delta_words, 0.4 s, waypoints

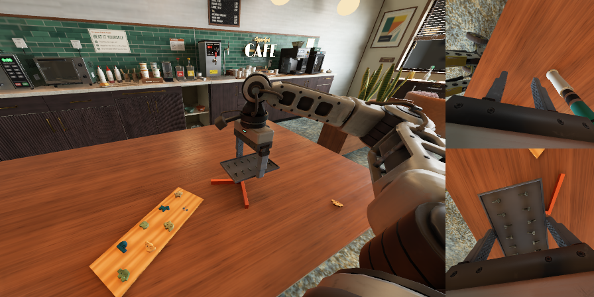R 77 269 370, 0 100 -1, -43 1 90, 96. L -458 272 -14, 0 100 0, -72 0 70, 46. Base. Head -35 31. Camera 452, 0 51 86, 100 0 0

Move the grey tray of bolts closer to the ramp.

R right 1 up 4 near 2 tipaway 0 close 10 L right 2 up 1 near 2 tipaway 0 B436500499 E501500
